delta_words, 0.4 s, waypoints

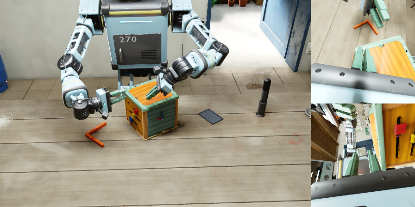R -168 807 1241, 84 -1 54, 1 100 1, 24. L -45 795 1203, -71 70 1, -5 -6 100, 6. Base. Camera 1049, -1 57 82, 100 2 0

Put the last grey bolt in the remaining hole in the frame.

R right 0 L left 14 down 24 near 9 tipnear 3 cw 1 tipleft 3 close 6 B500500500
